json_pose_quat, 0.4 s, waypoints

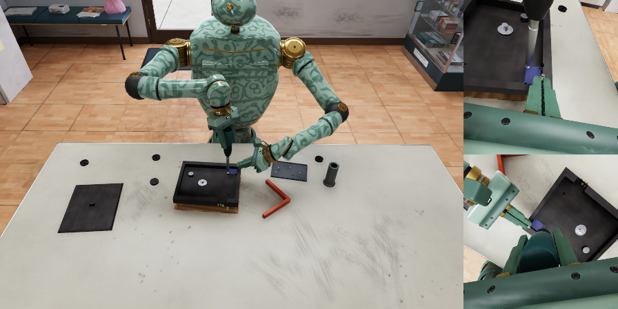R 495 -23 212, 18 18 -97, 71 -70 0, 37. L 476 24 76, -15 -80 -58, -98 18 0, 2. Base. Camera 1406 -3 991, -74 -1 -68, -1 100 0
{"right": {"position": [0.495, -0.023, 0.212], "rotation": [0.048, -0.915, -0.384, -0.117], "gripper": 0.037}, "left": {"position": [0.476, 0.024, 0.076], "rotation": [0.354, 0.568, -0.682, 0.295], "gripper": 0.002}, "base": [0.000, 0.000, 0.000]}

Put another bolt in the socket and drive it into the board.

{"right": {"position": [0.505, -0.002, 0.262], "rotation": [0.047, -0.918, -0.376, -0.118], "gripper": 0.000}, "left": {"position": [0.485, 0.044, 0.116], "rotation": [0.354, 0.571, -0.681, 0.292], "gripper": 0.000}, "base": [0.000, -0.001, 0.000]}
